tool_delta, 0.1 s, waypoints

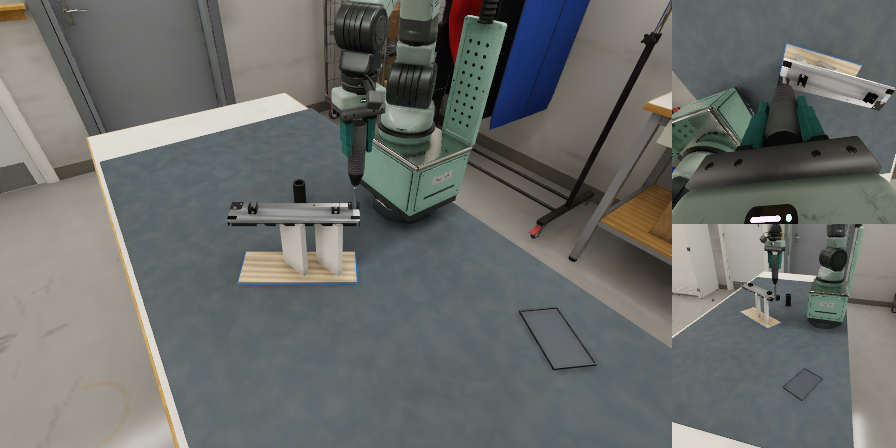R 45 370 688, 1 100 -1, -91 0 -42, 37. Camera 1482, 0 65 76, 100 0 0

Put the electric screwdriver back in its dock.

R500500502500500500490
